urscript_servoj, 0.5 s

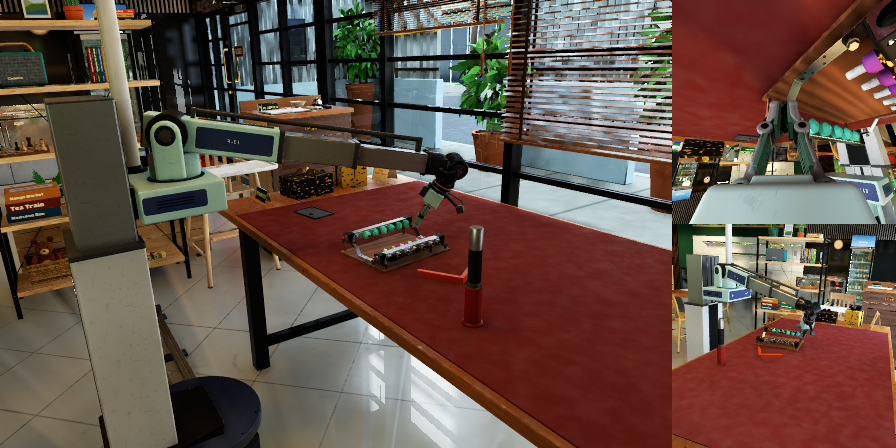R joints 21 79 201 200 16 -107 -153, 763 -209 59, -34 40 -85, -74 -67 -2, 8. Torso joints 685. Base. Camera -264 -1492 593, 46 83 -31, 87 -50 -4
servoj([0.3650, 1.3816, 0.201, 0.200, 0.2745, -1.8692, -2.6644])
rq_move(234)
set_torso([0.685])
set_base([0.000, 0.000, 0.0000])

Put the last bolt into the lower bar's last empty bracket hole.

rq_move(194)
